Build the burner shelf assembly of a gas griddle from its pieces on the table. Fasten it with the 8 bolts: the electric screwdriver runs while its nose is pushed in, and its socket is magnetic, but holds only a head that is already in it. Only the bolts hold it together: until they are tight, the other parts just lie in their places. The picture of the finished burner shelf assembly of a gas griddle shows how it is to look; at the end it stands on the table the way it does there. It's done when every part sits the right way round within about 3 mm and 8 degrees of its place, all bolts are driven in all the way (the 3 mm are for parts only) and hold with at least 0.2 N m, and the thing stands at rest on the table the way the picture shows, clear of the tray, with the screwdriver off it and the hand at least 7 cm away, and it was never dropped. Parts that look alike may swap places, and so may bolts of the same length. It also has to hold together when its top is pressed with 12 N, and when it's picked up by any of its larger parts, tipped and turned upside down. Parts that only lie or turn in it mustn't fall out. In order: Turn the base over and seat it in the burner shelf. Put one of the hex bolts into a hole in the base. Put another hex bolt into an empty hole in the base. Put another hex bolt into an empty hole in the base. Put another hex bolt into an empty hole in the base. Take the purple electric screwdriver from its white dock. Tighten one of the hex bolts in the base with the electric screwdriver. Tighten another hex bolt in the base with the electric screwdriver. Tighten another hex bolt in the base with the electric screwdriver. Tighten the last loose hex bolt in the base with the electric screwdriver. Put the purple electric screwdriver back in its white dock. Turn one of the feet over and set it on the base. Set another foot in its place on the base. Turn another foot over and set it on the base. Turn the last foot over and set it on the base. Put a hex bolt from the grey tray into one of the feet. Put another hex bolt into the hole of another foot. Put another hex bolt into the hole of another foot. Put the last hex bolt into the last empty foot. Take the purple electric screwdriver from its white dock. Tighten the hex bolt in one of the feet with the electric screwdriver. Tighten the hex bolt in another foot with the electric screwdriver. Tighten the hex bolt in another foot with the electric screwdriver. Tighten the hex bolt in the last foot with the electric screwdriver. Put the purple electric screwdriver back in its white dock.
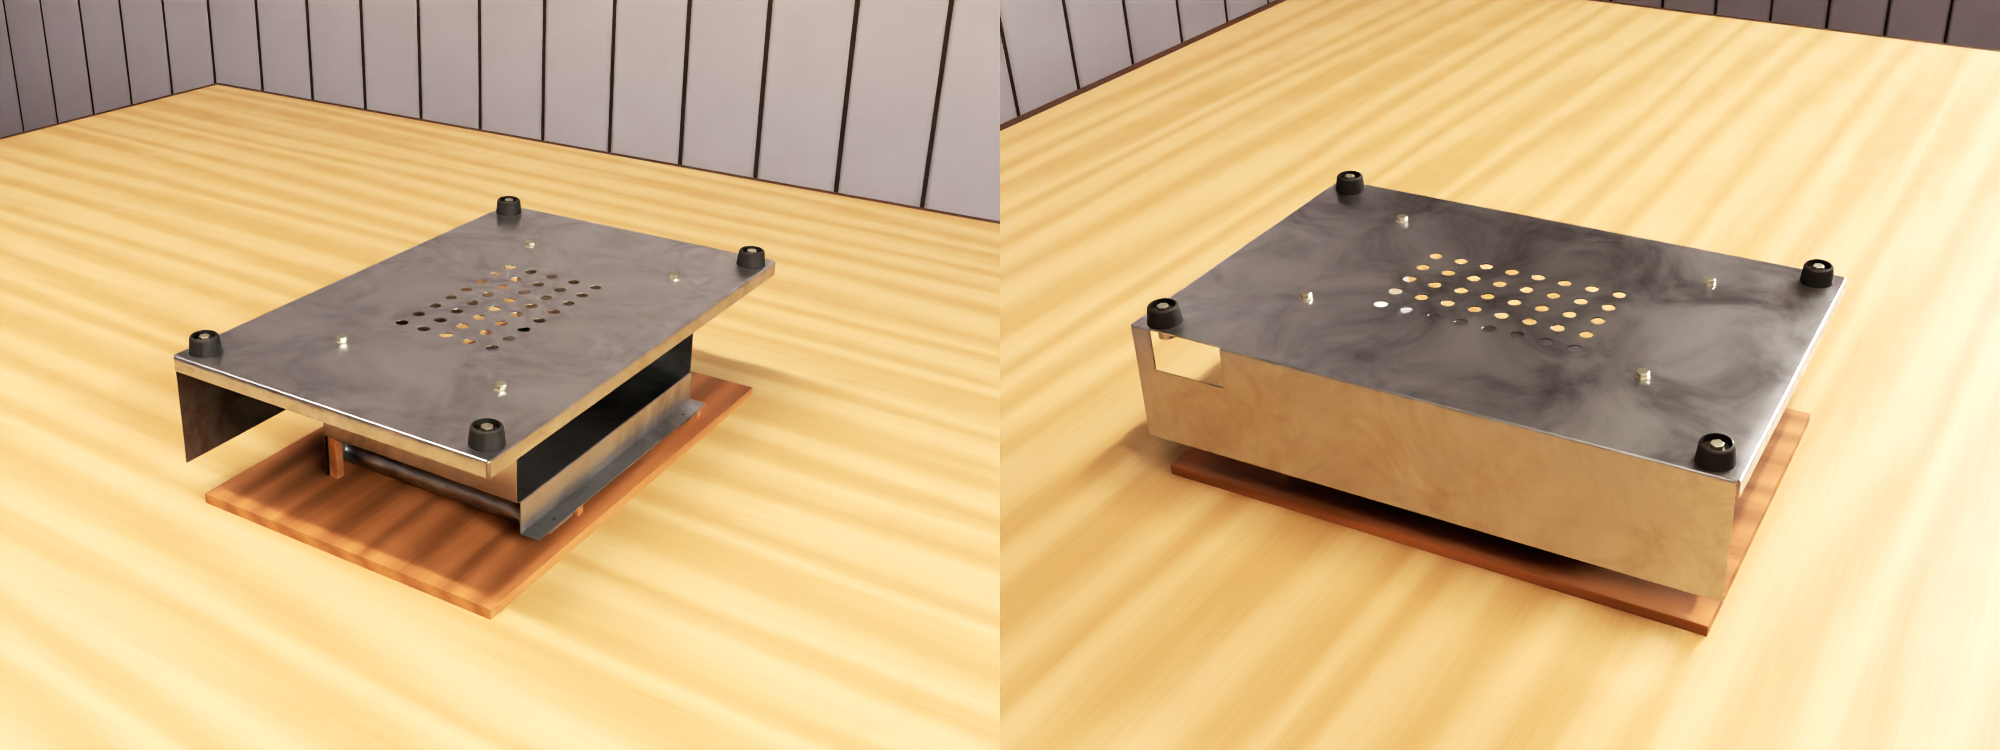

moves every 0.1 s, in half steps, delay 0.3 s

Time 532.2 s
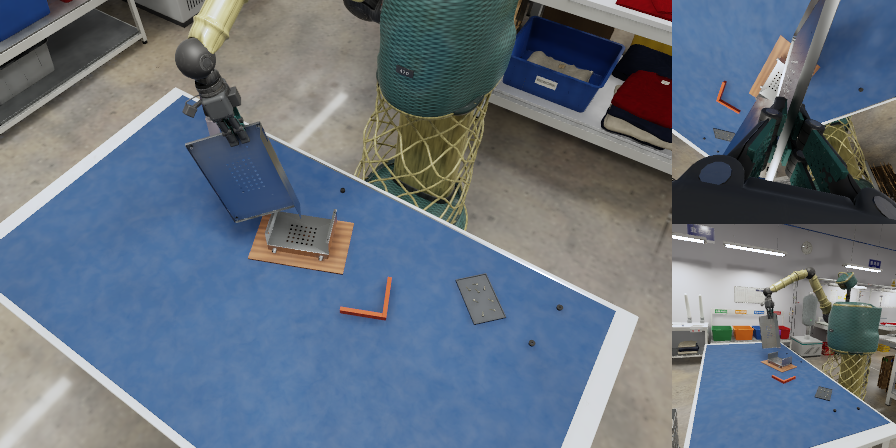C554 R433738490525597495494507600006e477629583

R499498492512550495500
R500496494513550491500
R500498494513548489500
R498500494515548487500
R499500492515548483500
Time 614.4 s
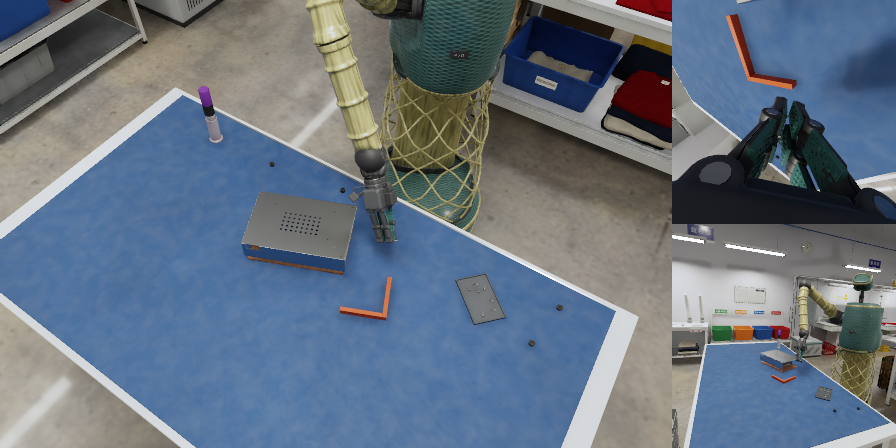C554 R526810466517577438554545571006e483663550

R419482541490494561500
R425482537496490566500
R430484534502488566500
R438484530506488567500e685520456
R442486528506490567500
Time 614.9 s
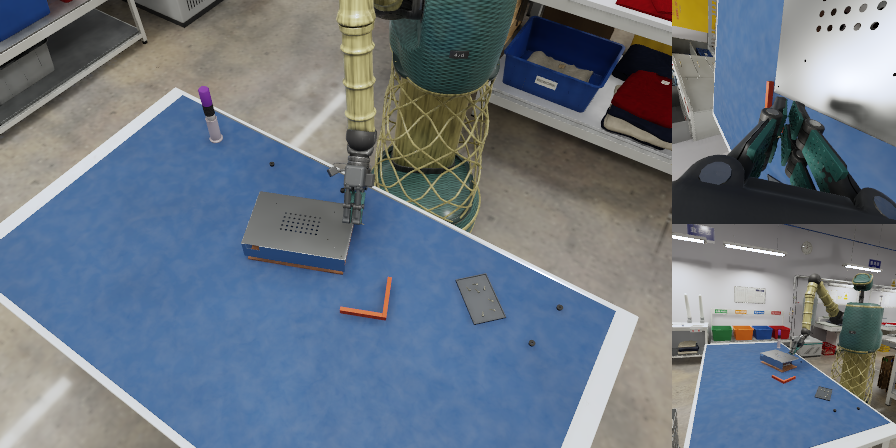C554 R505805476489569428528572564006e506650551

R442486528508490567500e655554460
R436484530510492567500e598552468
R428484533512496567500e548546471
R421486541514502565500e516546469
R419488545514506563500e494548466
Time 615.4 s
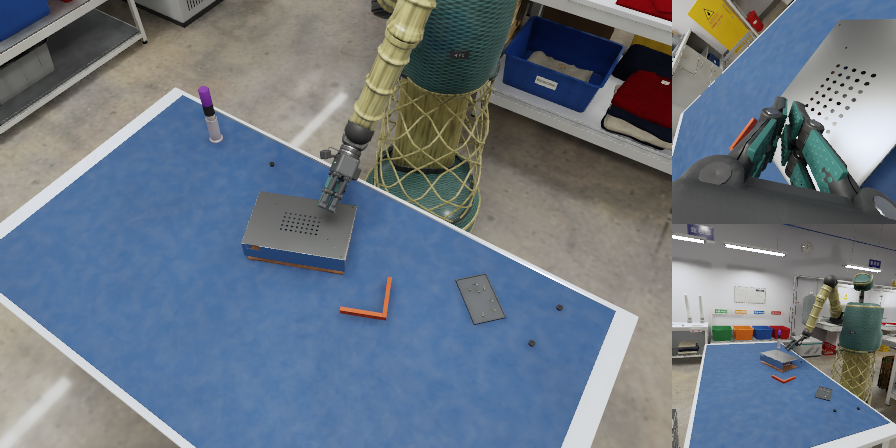C554 R486800486457553427470568567006e547655541

R421488543514510561500e496556464
R425492539516512559500e498562462
R436496534519512555500e498564464
R448500527519514549500e492560467
R459502521515514541500
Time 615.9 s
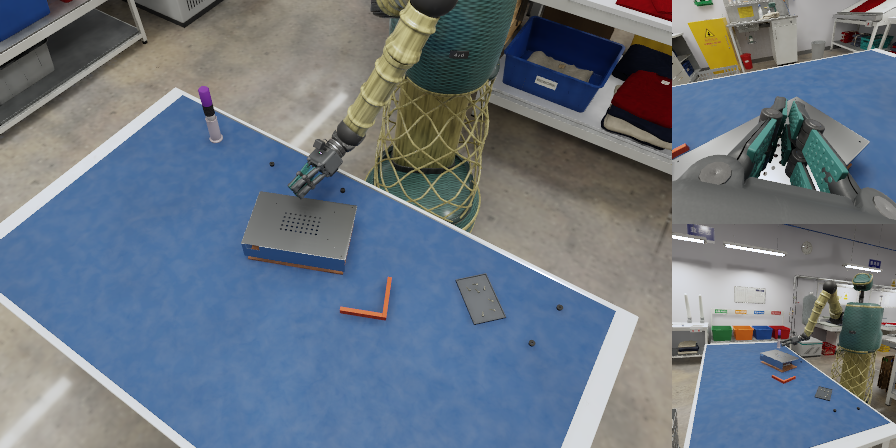C554 R464796498431529434442532575006e550667533

R469508516512512533500
R481516511508508525500
R492524505
R498522500502502504500
R500512500
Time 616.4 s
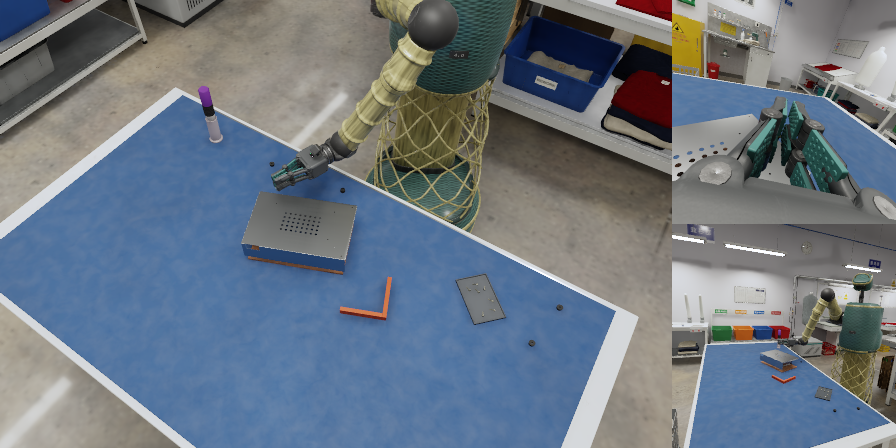C554 R452797504417507445445499583006e551683525

hold
hold
hold
hold
hold
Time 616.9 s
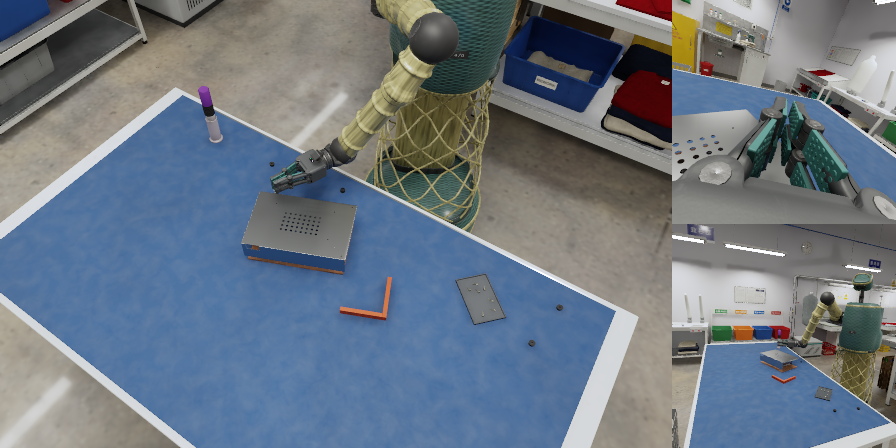C554 R451800505416505447446495584006e552690522

R502500500
hold
R500500500
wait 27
R500502500
R500516500
R502532500
R500540500
R498540500
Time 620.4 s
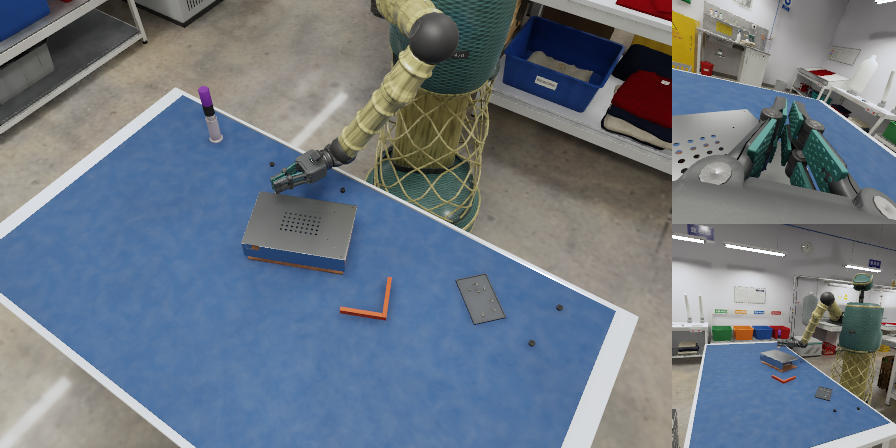C554 R451801505416505446446496584006e551691522

R498534502
R500524502
R502512502
R502504500
hold
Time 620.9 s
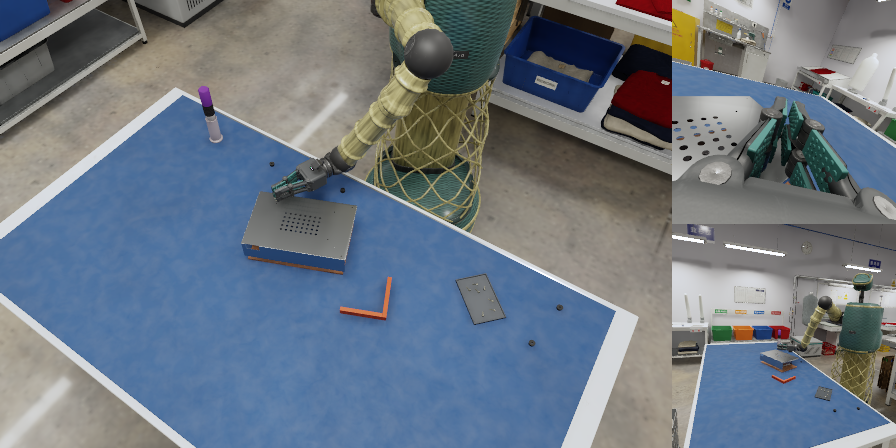C554 R450810505416505446446496584006e549700519

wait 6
R500500500
R498502500
R498504500
R500506500
hold
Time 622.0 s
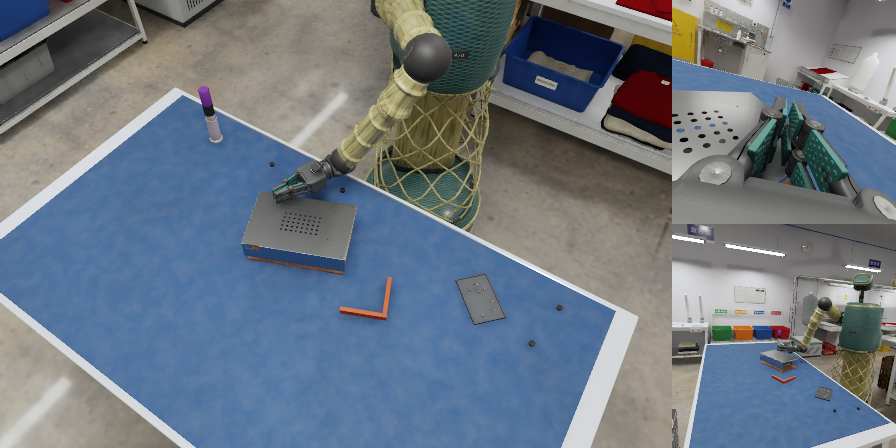C554 R451812505416505446446496584006e549701518

hold
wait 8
R502502500
R502506500
R500508500
R500508500
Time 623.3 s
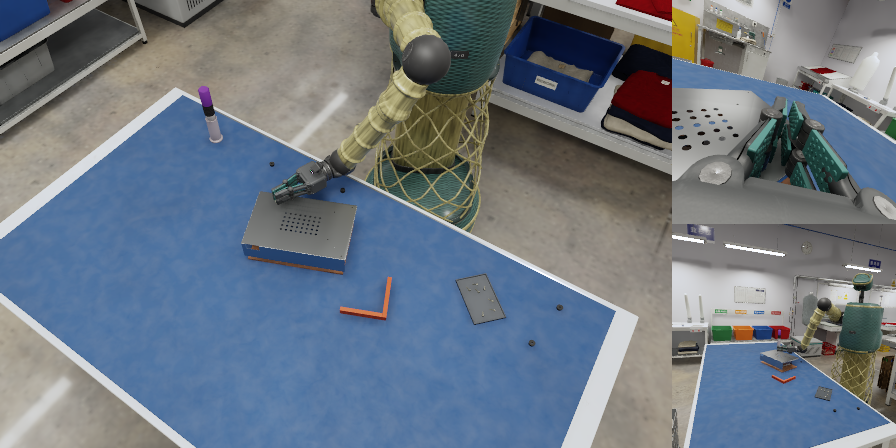C554 R450813505416505446446496584006e548702518

hold
hold
R502502500500500498500
hold
hold
hold
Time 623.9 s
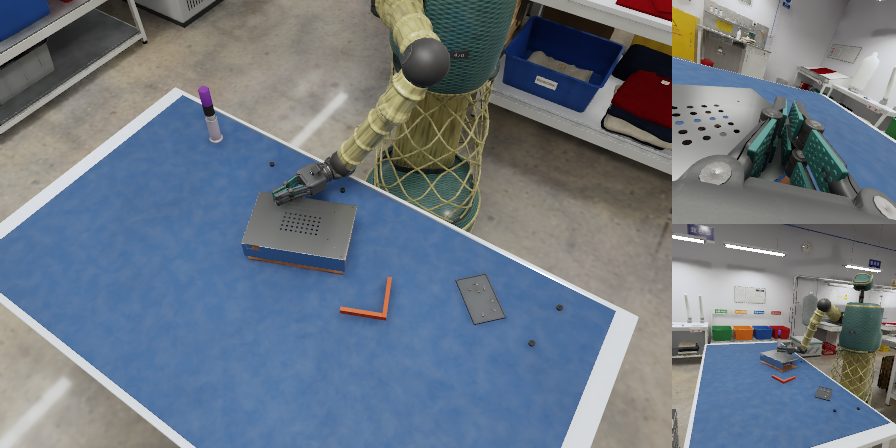C554 R450815505416505446446496584006e548704517

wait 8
R504504500
R504504502
R502504502
hold
R500504502
hold
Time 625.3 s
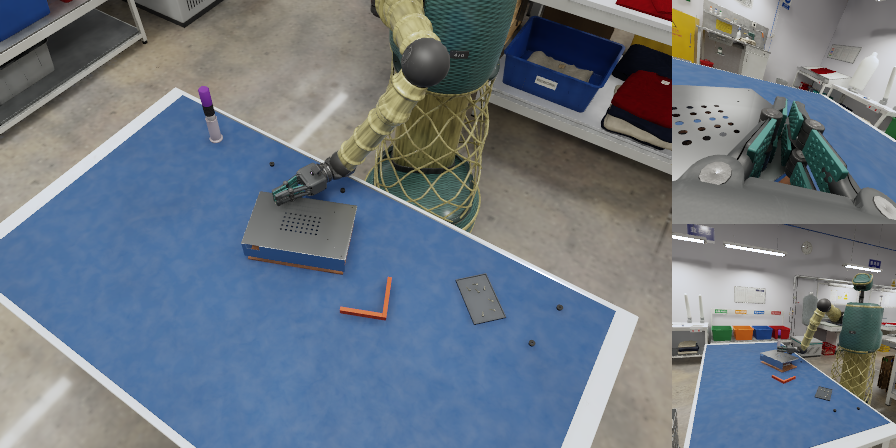C554 R450815505416504446446496584006e548704517

R502504500
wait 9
R502504500500500498514
R502504500500500498509
hold
hold
hold
hold
hold
hold
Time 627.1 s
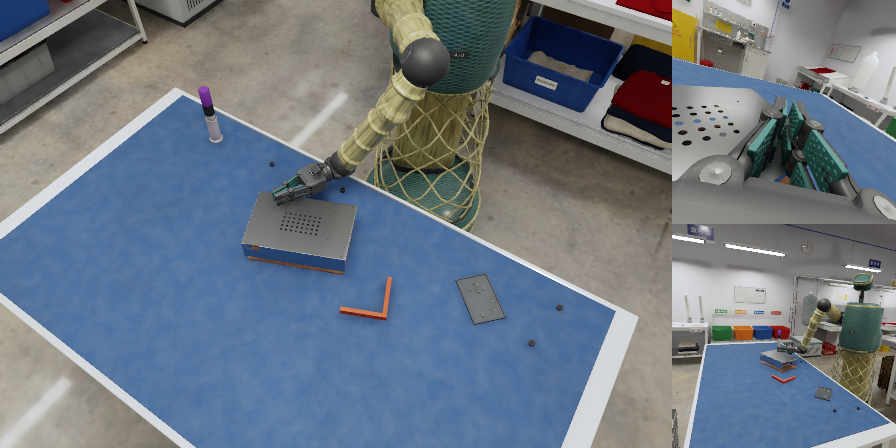C554 R450815505416505447446496584006e548704517

hold
hold
hold
hold
hold
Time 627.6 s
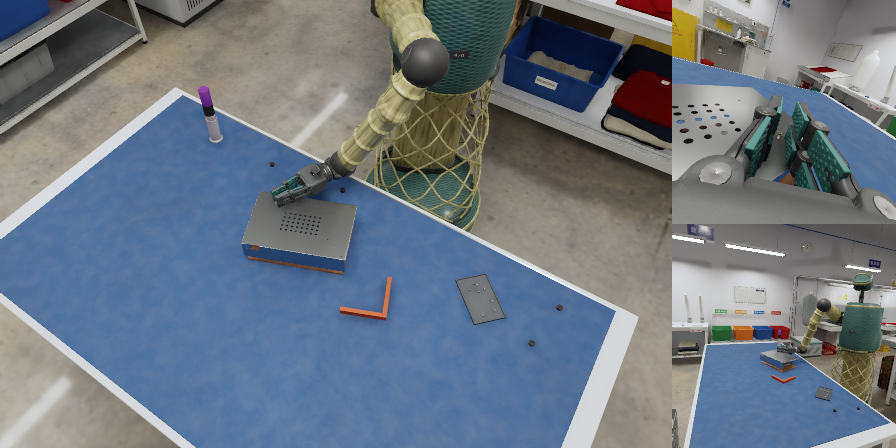C554 R451815505416505446446496584015e548704517

hold
hold
hold
hold
hold
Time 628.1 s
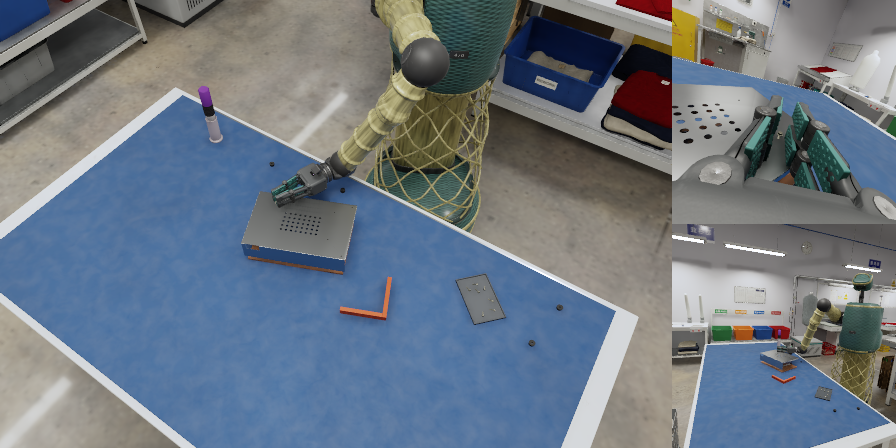C554 R451815505416505446446496584015e548704517

hold
hold
hold
hold
hold
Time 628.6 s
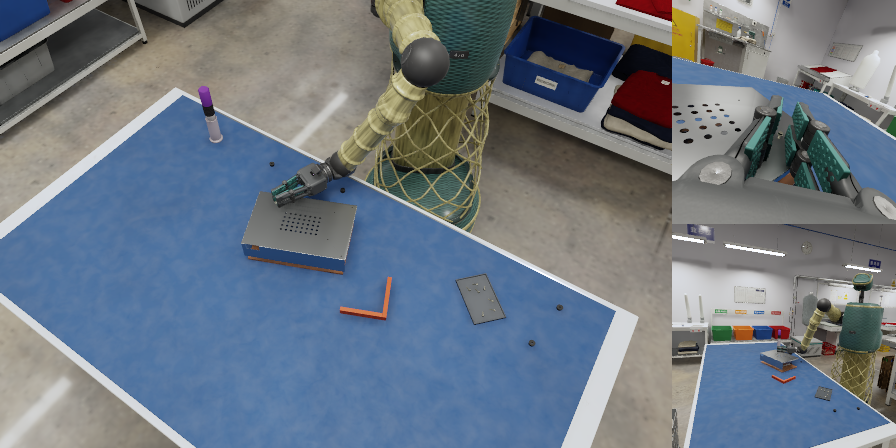C554 R451815505416505446446496584015e548704517

hold
hold
hold
hold
hold
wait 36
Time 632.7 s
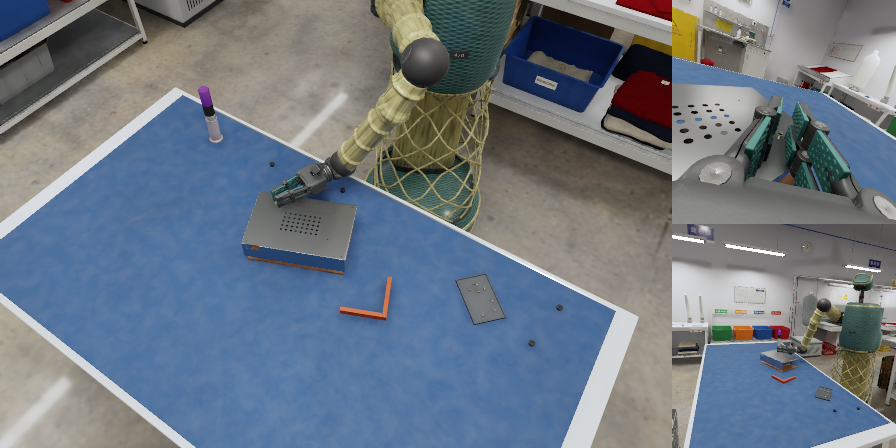C554 R451815505416505446446496584015e548704517

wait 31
R500498500
R500490502
R500478502
R502466498502500500500
R506458496506500500500
R519466491518498501500e517446519
R533480484530496500500e500432524
R550490475540494497500e498418532
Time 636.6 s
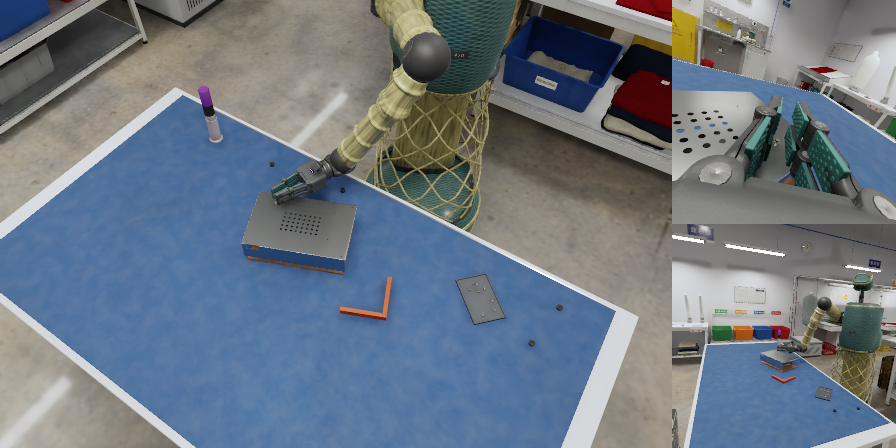C554 R451811504416506446446496584015e549700519

R562492466545492493503e493406540
R577496459547486487500
R585498453549480483495e509410549
R591502452547474485500e495418548
R591502452543470489500e509436543
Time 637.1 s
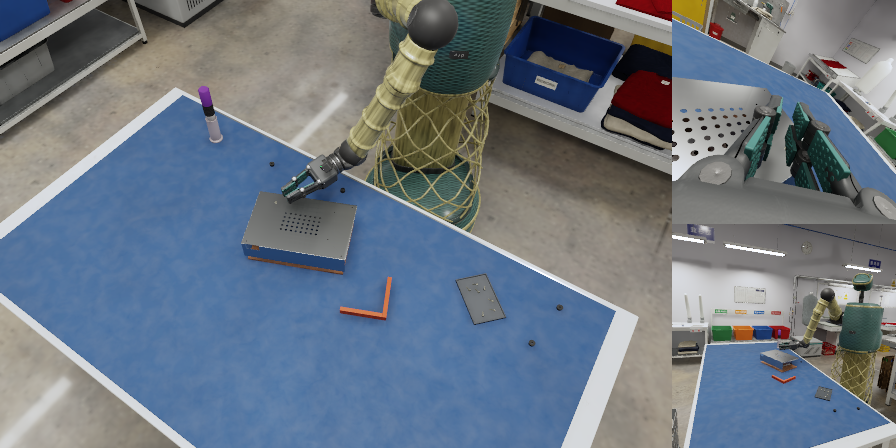C554 R461806499418523447442473577019e550680526

R589506452539468488506
R591506452533470486500e492452532
R591506452527472486500e476458527
R585508451523472483500
R587510451521474481500
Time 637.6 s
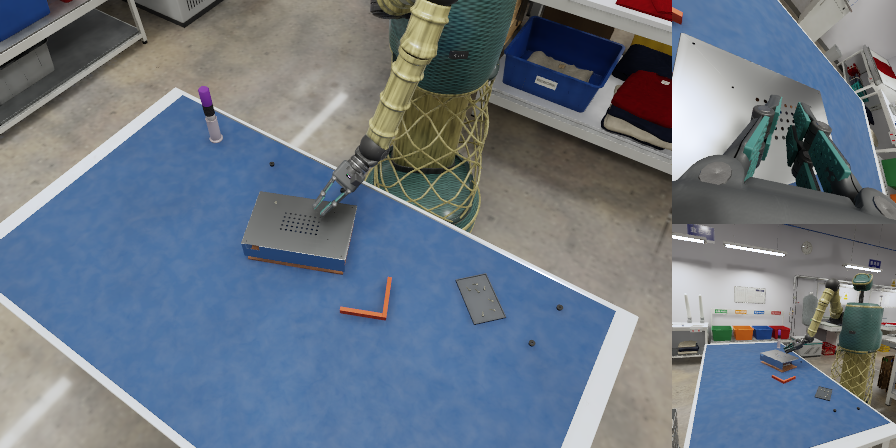C554 R485807487435554446424453545015e555662537

R593510452517478481500
R591508452515480481500
R589508452513480481503
R589510452511482479500
R589512454511486479500
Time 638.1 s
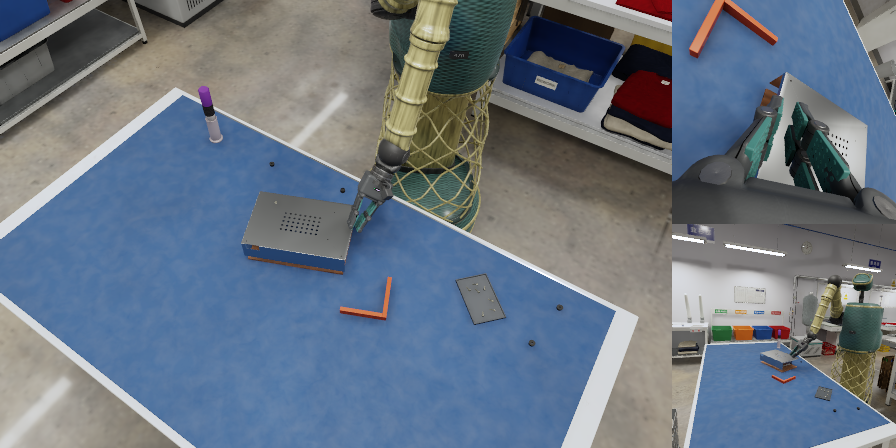C554 R510809474457573447410458515014e556655543

R589512454511486479496
R589512454511486479500
R589512454509488479500
R589510454509490479500
R589510452511488479500
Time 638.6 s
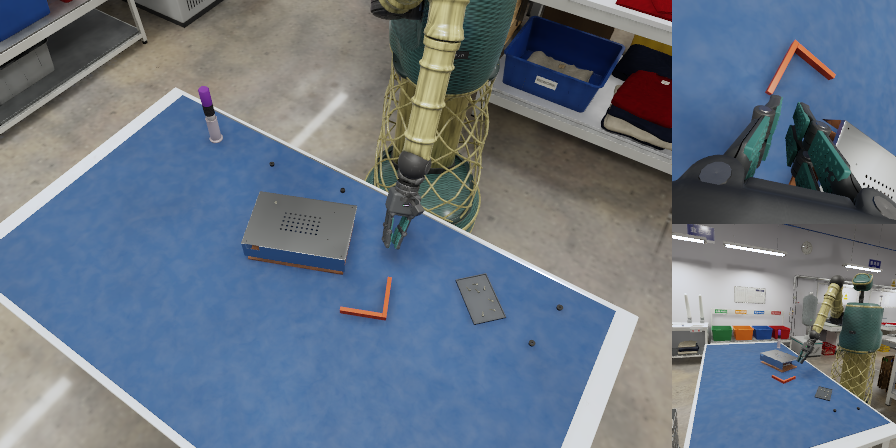C554 R535812461480585452403474496016e560656543

R589512452511486479500
R589514452511486479500e502536476
R587514451511486479500
R589514452511482479500
R587516453512480477500
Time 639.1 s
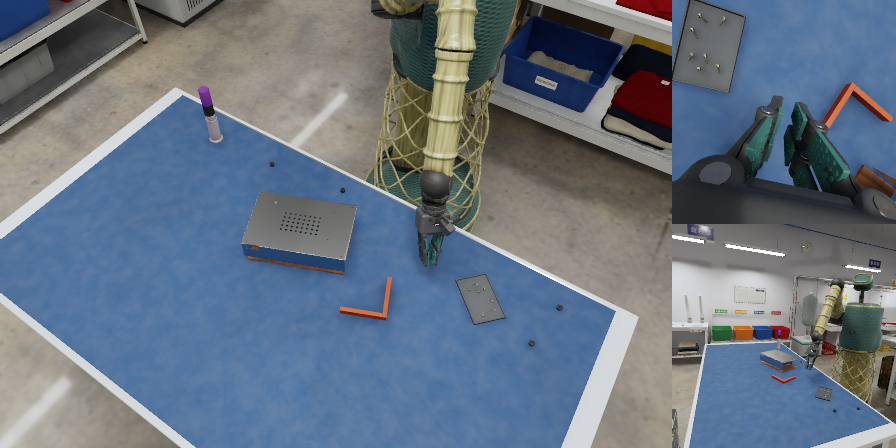C554 R558815450499591460402492483013e563663538

R587518453512478475500
R587520451510472475500
R587520451508462476500
R585522453505454482500e483590459
R575522459500448494500
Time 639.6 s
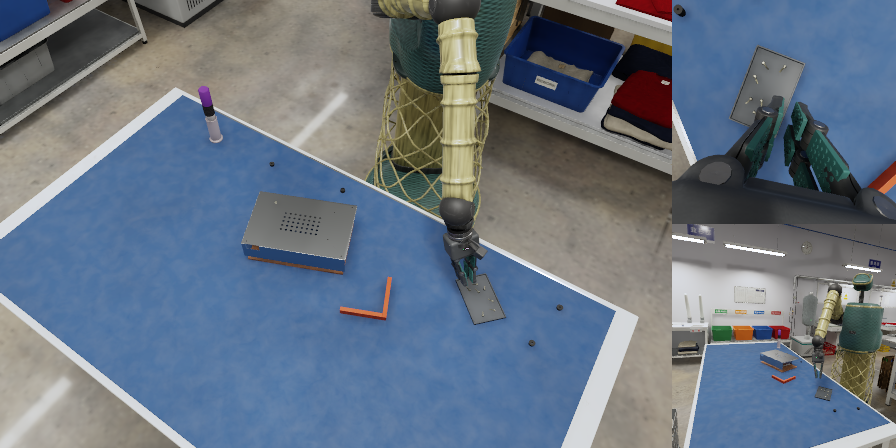C554 R583819437523593473406514468013e561676530

R568522464494442508500
R556518472489442519500
R543516479486444527500e543560493
R531514482486450529500e526548494
R521514485488458529500e524538496
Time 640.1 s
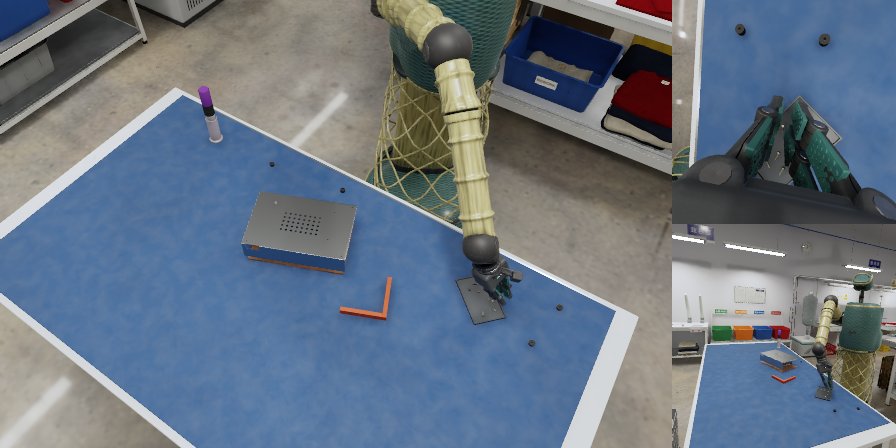C554 R607825424540592495434525430013e562699521

R515518489488468525500e522532497
R510528495491476517500
R500528498495486510500e506524498
R494526502
R494518502
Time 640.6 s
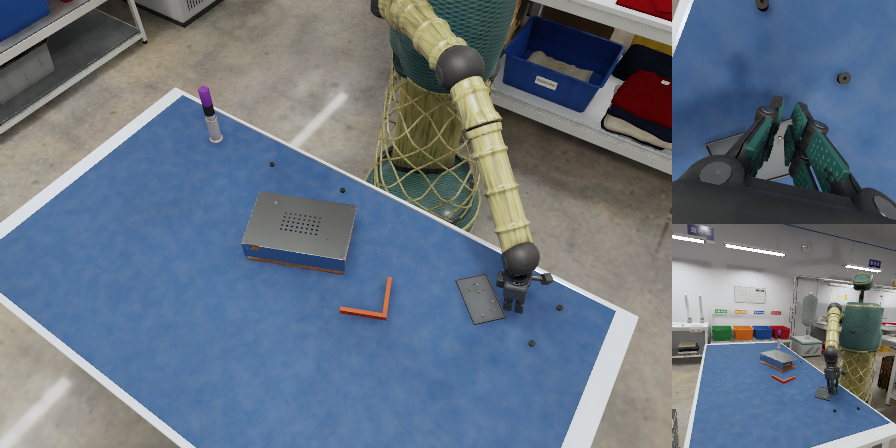C554 R616829420517599497467503406013e571712519

hold
hold
hold
hold
hold
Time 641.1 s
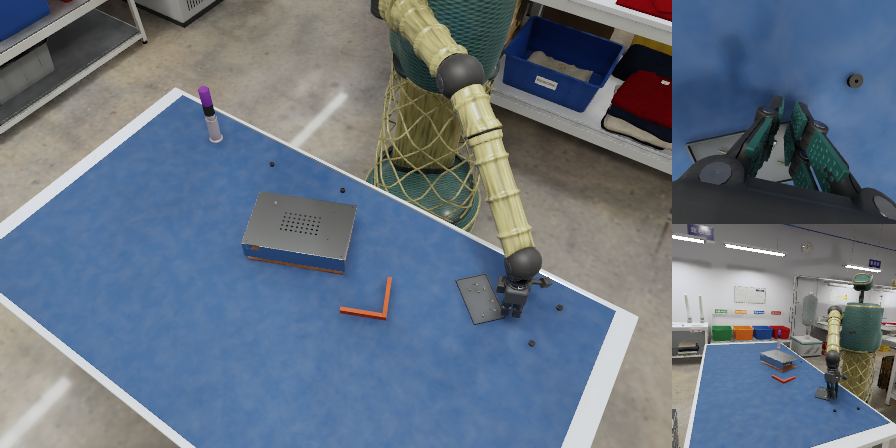C554 R615835420513599496473500404013e571716519

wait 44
R500500502500506500500
R498500506500514500500e490488499
R497498510500522500500
R495498512500528500500
R495498512500532500500e502478506
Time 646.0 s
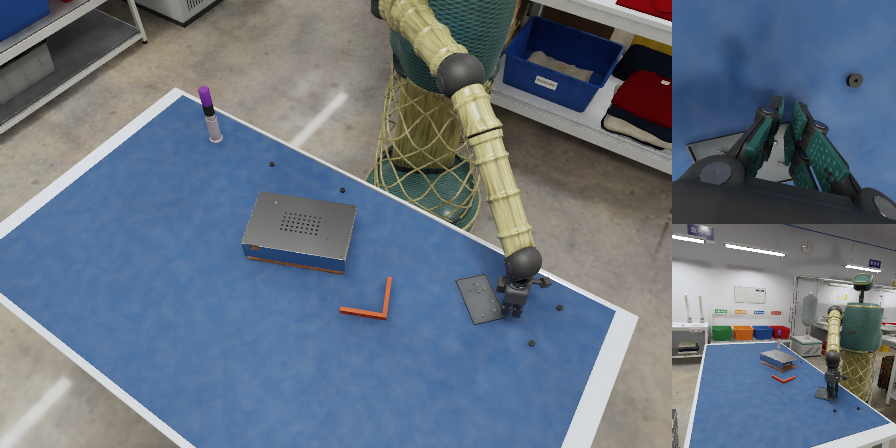C554 R615835420513599496471500404013e571716519

R495500512500532500500e492480503
R495500510500526500500
R498498506500520500500
R502500506500512500500
R500500502
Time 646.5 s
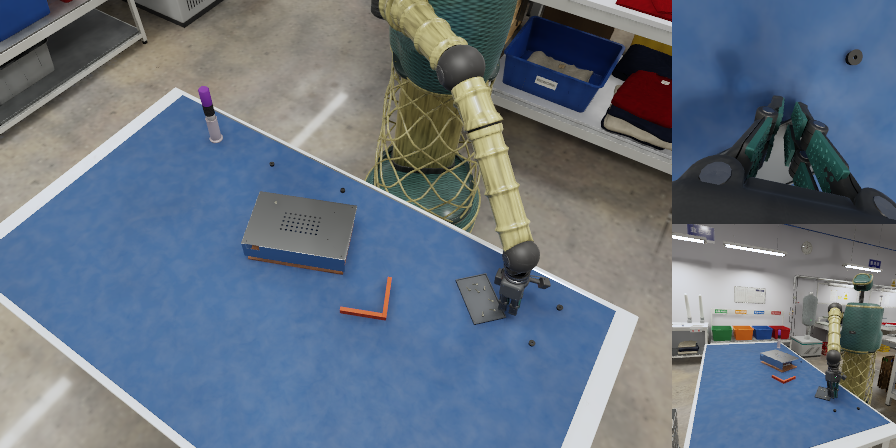C554 R614835423511599493447500415013e570710520

hold
hold
hold
hold
hold
